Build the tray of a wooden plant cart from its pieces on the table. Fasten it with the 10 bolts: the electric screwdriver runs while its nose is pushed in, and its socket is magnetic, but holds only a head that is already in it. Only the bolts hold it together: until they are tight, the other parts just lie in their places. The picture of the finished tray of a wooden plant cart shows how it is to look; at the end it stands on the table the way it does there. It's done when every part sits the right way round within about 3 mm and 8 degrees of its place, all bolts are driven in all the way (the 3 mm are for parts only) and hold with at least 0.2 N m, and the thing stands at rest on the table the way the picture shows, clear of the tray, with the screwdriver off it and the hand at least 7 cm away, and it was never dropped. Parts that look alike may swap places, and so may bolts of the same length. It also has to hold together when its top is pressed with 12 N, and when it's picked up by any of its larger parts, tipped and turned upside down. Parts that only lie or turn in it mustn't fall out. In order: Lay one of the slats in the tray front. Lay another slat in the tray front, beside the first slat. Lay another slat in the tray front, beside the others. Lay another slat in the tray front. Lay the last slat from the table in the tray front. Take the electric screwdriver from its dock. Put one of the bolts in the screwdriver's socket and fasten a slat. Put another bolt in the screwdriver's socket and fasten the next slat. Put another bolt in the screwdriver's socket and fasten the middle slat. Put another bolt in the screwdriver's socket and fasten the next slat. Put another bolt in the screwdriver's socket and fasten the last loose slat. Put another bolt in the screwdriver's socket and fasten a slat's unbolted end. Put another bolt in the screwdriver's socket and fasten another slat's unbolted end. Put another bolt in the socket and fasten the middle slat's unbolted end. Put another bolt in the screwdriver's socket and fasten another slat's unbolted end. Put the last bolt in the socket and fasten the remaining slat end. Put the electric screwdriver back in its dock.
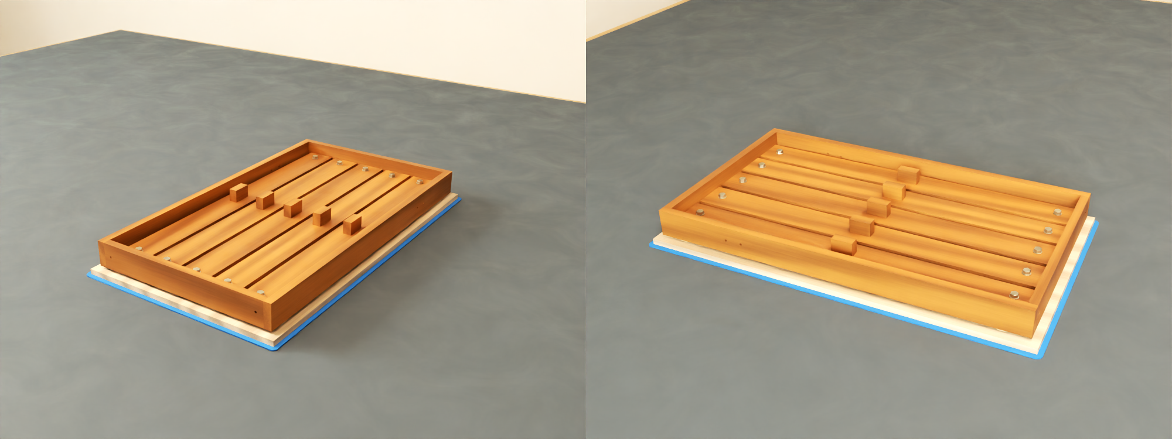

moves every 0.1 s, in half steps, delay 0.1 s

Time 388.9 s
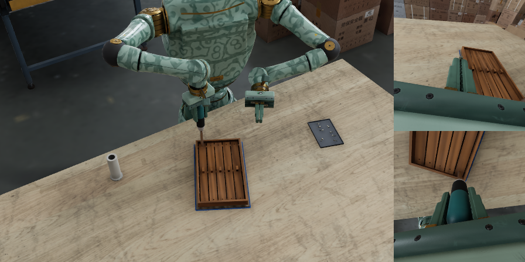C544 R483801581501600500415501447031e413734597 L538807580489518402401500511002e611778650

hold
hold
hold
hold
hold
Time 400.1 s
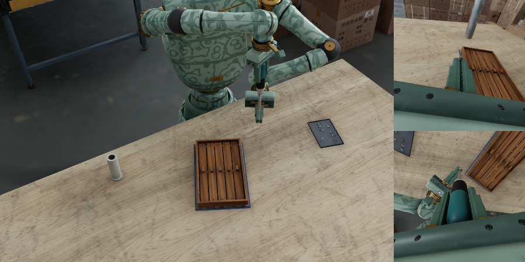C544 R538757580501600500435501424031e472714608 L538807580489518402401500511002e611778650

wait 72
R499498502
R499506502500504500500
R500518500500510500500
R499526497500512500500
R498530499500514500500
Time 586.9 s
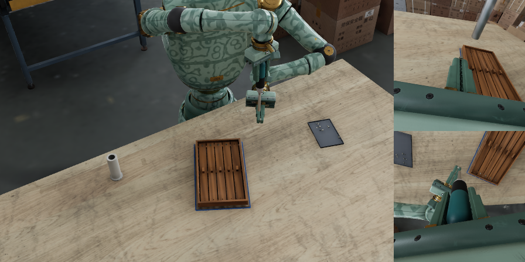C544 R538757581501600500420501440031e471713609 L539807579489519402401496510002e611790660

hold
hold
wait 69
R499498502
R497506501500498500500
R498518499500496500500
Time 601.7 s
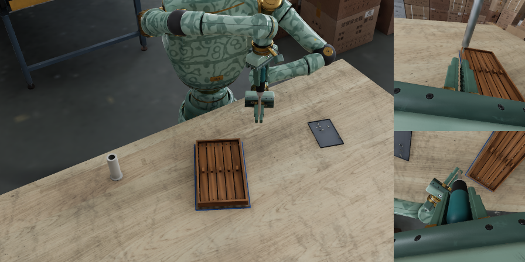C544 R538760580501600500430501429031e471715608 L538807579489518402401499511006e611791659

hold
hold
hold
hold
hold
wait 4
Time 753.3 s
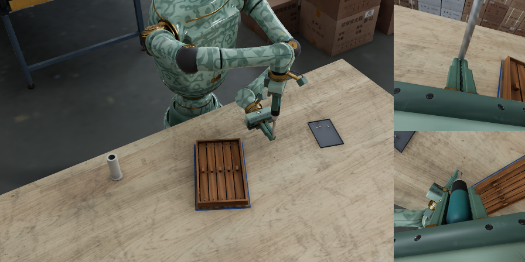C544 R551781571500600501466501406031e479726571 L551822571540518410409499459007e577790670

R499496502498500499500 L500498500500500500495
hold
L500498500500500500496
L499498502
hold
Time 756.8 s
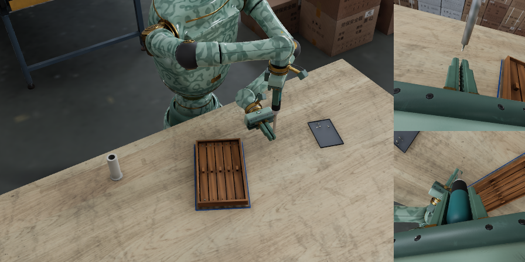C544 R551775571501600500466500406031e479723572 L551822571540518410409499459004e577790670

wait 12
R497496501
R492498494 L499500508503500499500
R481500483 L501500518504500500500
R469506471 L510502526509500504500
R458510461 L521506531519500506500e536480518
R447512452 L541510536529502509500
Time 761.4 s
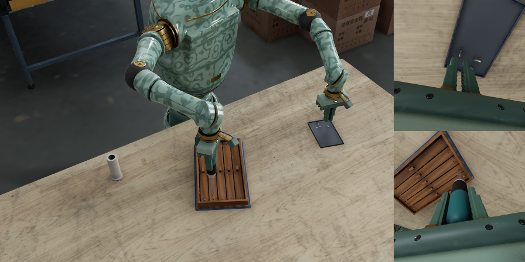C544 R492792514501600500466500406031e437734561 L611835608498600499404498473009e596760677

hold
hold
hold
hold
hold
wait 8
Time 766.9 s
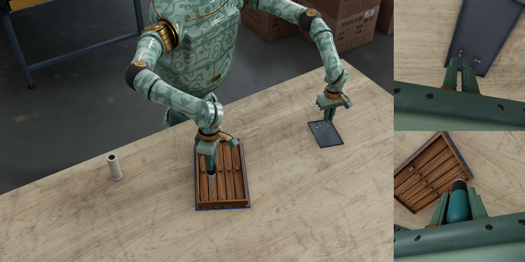C544 R492792514501600500466500406031e437734561 L611835608498600499404498473009e596760677

hold
hold
hold
hold
hold
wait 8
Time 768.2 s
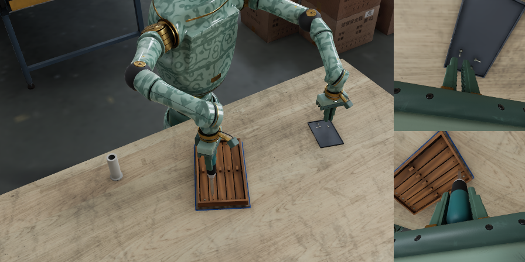C544 R492792514501600500466500406031e437734561 L611835608498600499404498473009e596760677

hold
hold
hold
hold
hold
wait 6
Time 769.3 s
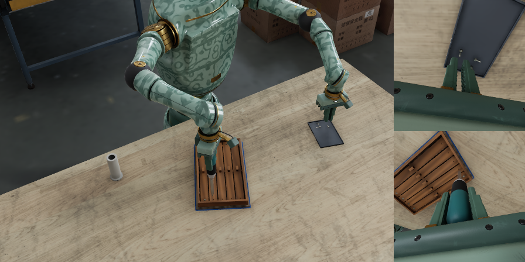C544 R492792514501600500466500406031e437734561 L611835608498600499404498473009e596760677

hold
hold
hold
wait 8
R499506502 L500504500
R502518501 L500512500
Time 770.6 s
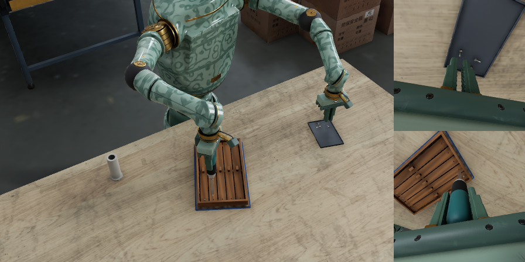C544 R492792514501600500466500406031e437734561 L611835608498600499404498473009e596760677

R502520501 L497520501
R501516503 L500522500
R501512503 L500520500
R499508502 L499514502
L500508500
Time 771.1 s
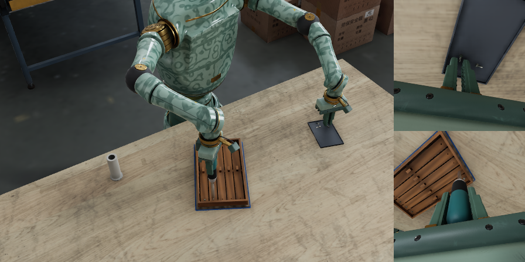C544 R493797514501600500466500406031e437736561 L611841607498600500404498473009e594764675

L500506500
R500498500
hold
hold
hold
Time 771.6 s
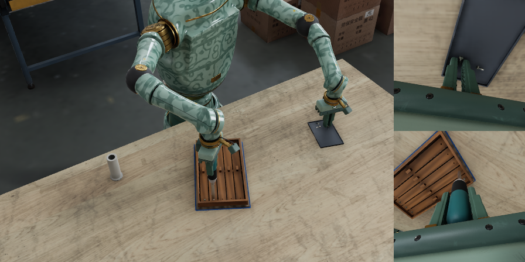C544 R493798514501600500466500406031e437736560 L611842607499600499404498473009e594765675

L499500502500500500497
hold
L497500501500500500497
hold
hold
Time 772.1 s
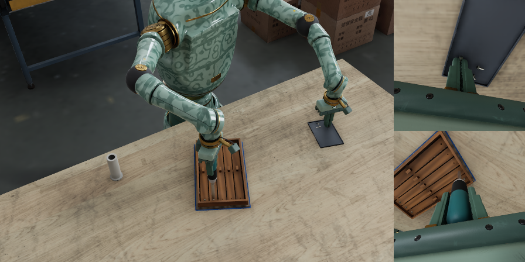C544 R493798514501600500466500406031e437736560 L611842607499600500404499473002e594765675

hold
L500500500500500500504
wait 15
R499496502
hold
hold
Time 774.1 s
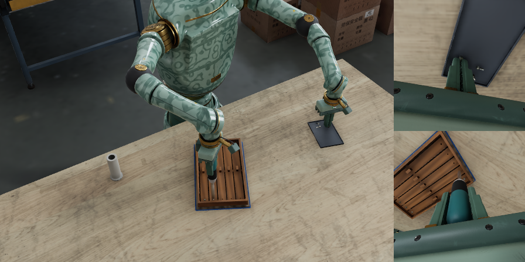C544 R493798514501600500466500406031e437736560 L611842607499600500404499473002e593765675

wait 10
R499498502 L499498502
R499504502 L499494502
R499508502 L498486499498500499500
R499508502 L497474497496500498500
R499508502 L494464495491500496500
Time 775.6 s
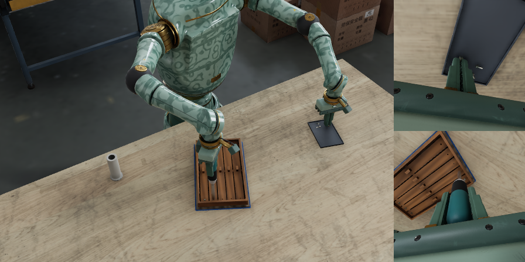C544 R493799514501600500466500406031e437737560 L611840607499600499404499473002e594764675

R499510502 L485456489483498494500e530464531
L471450481475498491500
L459450470469496486500
L446450460461496485500
L436458456457496483500
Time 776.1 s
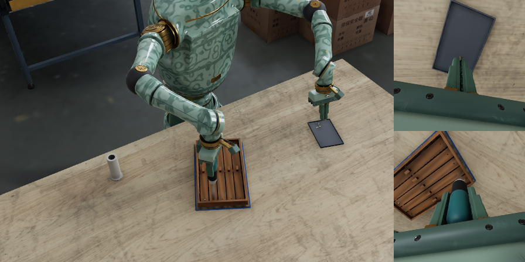C544 R493800514501600500466500406031e437738560 L604828602510597477405503470002e601755683

R500508500 L431468454457496483500
L425476453455496484500
L418482452455496484500
R497506501 L417484451453496483500
L417486450453496483500
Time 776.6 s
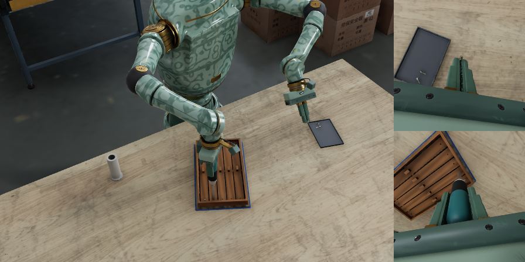C544 R493800514500600500466500406031e437738560 L583820590526577441407504465002e601755684

L417488450453496483500
L420494453453496483500
R499508502 L426502456453498483500
L431508458455498484500
L439510466462498487500
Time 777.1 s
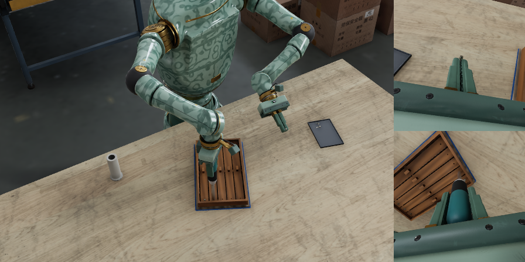C544 R493800515500600499466499406031e437738560 L562819577536540416408501461002e590774674

L450510475470498489500
L466510483478498490500
L478508490487498494500e473518486
L491504496495500498500
R497508501
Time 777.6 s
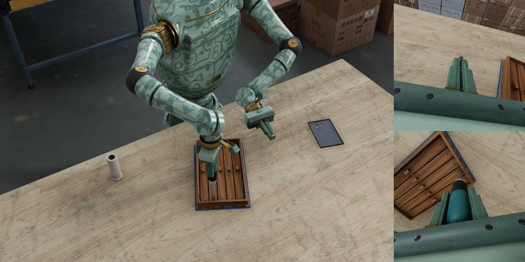C544 R493800515501600499466500406031e437738560 L551822572540518410409499459002e578787669

hold
hold
hold
R499508502
hold
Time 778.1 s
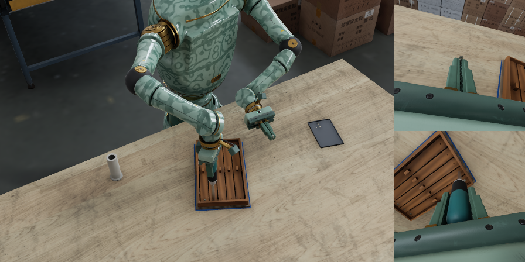C544 R493801515501600499466500406031e437738560 L551822571540518410409499459002e577787668

hold
hold
hold
hold
R498508499
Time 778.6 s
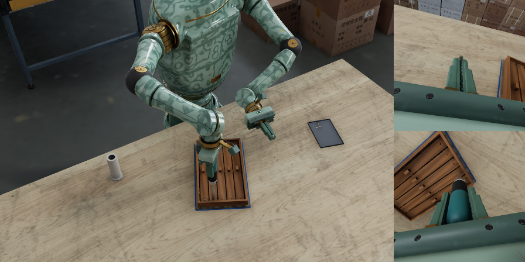C544 R493801515501600499466500406031e437738560 L551822571540518410409499459002e577787668

hold
R499508502
hold
hold
hold
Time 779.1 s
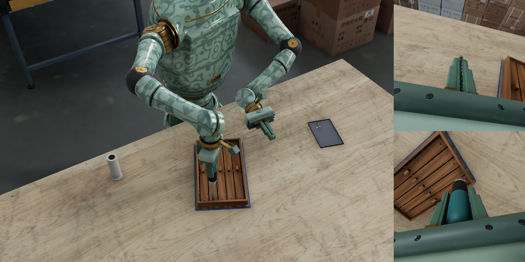C544 R493801515501600499466500406031e437738560 L551822571540518410409499459002e577787668

hold
hold
R498506499
hold
hold
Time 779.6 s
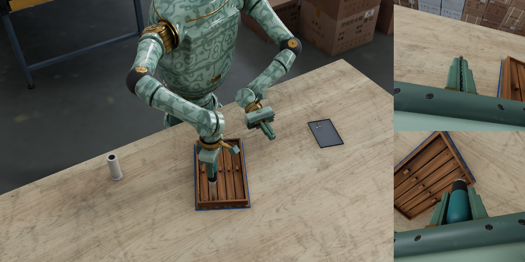C544 R493801514501600500467500406031e437738560 L551822571540518410409499459002e577787668

hold
hold
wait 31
R499504502
R499502502
R499496502
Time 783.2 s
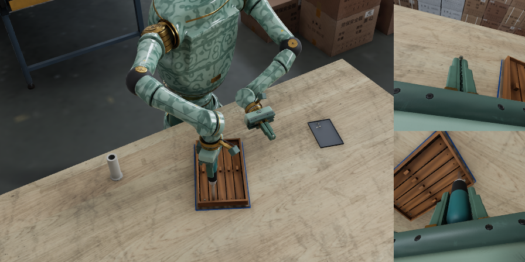C544 R493801514501600499466500406031e437738560 L551822571540518410409499459002e577787668

R499488502
R504476506502502501500
R509456513
R518448523500502500500
R532448532500504500500
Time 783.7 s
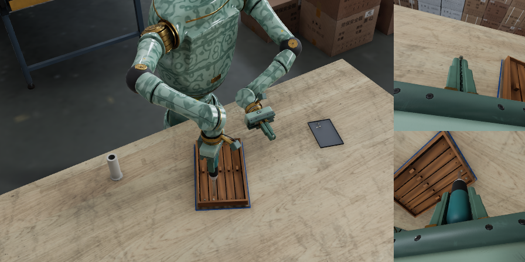C544 R495794516500600500465500406031e437736561 L551822571540518410409499459002e577787668

R542454543500506500500
R552456556500506500500
R558460566500506500500e525472507 L499498502
R563468570500506500500
R565474569500506500500
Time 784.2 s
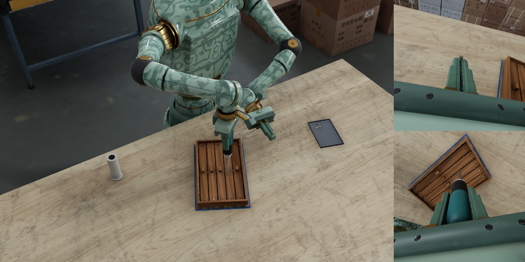C544 R508783530500600500460500408031e442729562 L551822571540518410409499459002e577787668

R565476569501506498500
R565480569501506498500
R567482570500506500500
R570482569500504500500
R568482568500504500500
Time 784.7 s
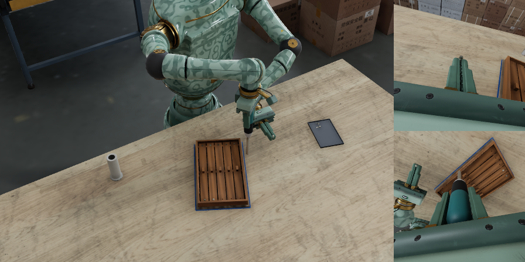C544 R527778549500600500455500411031e455725564 L551822571540518410409499459002e577787668

R564480566501506498500
R563480566501506498500
R560480562500506500500
R549482551
R539482540500502500500
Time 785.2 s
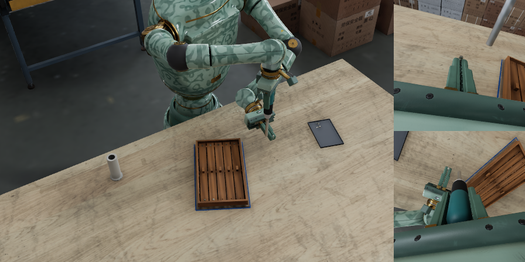C544 R545773566500600500450500413031e471722569 L551822571540518410409499459002e577787668

R524486529501502498500
R512492517
R504496506
hold
hold
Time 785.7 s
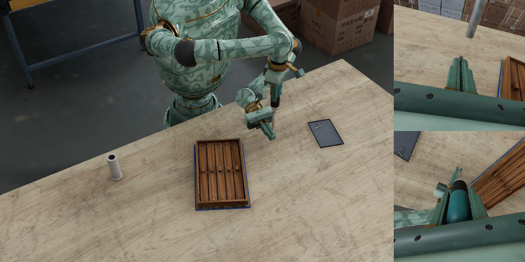C544 R550771571501600501449501414031e478721572 L551822571540518410409499459002e577787668

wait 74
R499498502498502499500
R499506502498506499500
R502516501500510500500
R503524499500514500500
R503528497500518500500
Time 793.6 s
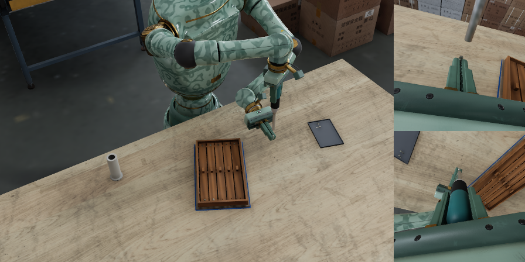C544 R551773571501600500446500416031e478722572 L551822571540518410409499459002e577787668

R501524498500514500500
R499516502500508500500
R498510504
R498506504
R499502502500492500500
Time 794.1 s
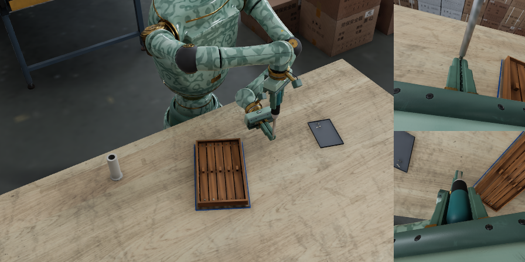C544 R551780571501600500437500422031e478726570 L551822571540518410409499459002e577787668

R500500500500482500500
R500500500500478500500
R499498502500478500500
R499496502498492499500
R497496501498508499500
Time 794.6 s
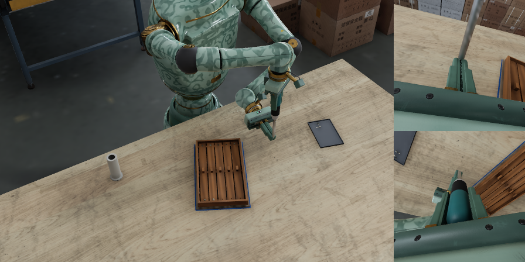C544 R551781571500600500450501414031e478726570 L551822571540518410409499459001e577787668

R498496499500510500500
hold
L499498502
hold
hold
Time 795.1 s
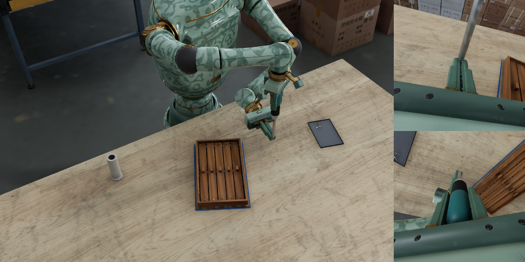C544 R551781571501600501446501416031e478726570 L551822571540518410409499459001e577787668

hold
hold
hold
hold
hold
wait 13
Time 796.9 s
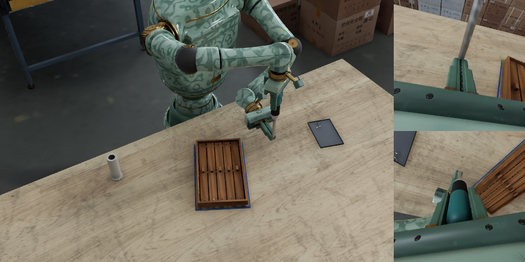C544 R551781571501600501446501416031e478726570 L551822571540518410409499459002e577787668

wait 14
L499500502500500500514
L499500502500500500506
hold
L499498502500500500495
R499494502
R499490502
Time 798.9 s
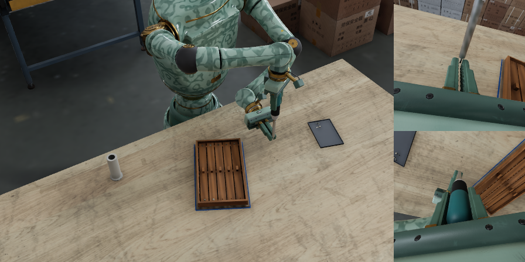C544 R551781571500600500446500416031e478726570 L551822571540518410409499459008e577787668

R499482502
R501474503
R501472503
R499480502 L498498499498500499503
R497486501 L498498499498500499503
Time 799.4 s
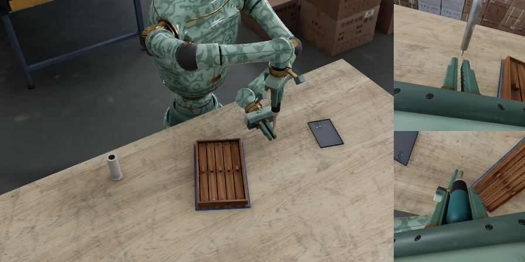C544 R551776571500600500446500416031e479724572 L551822571540518410409499459008e578787668

L499498502500500500497
hold
hold
hold
hold
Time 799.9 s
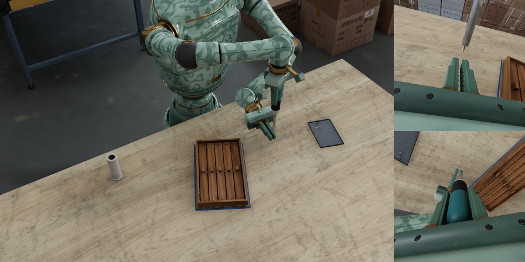C544 R551775571500600500446500416031e479723572 L551822571540518410409499459006e577787668

hold
hold
hold
hold
hold
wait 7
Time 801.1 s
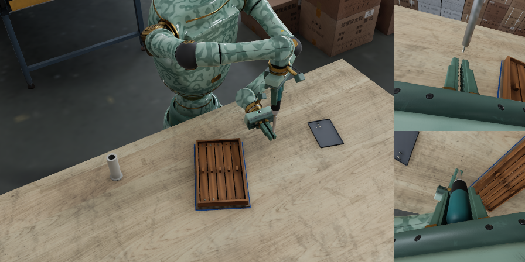C544 R551775571500600500446500416031e479723572 L551822571540518410409499459006e577787668

hold
hold
hold
hold
hold
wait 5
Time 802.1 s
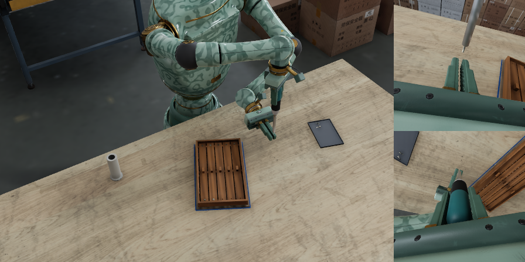C544 R551775571500600500446500416031e479723572 L551822571540518410409499459006e577787668

hold
hold
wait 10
R495498496 L498500505502500501500
R488500488 L498502514503500503500
R478504477 L506504525506496511500
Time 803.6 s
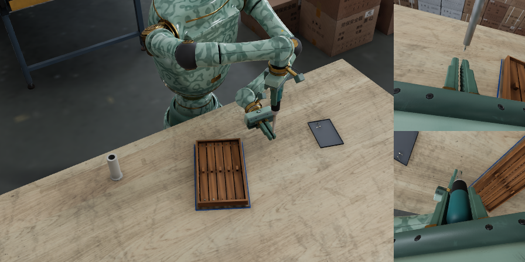C544 R551775570500600500446500416031e478723572 L551822572540519410409499459006e578787668

R467508466 L516506532510494522500
R455510453 L535508535517492534500
R446510445 L550510540525486546500
R442512439 L564512542531480553500e552470541
R441516436 L573512542534476557500
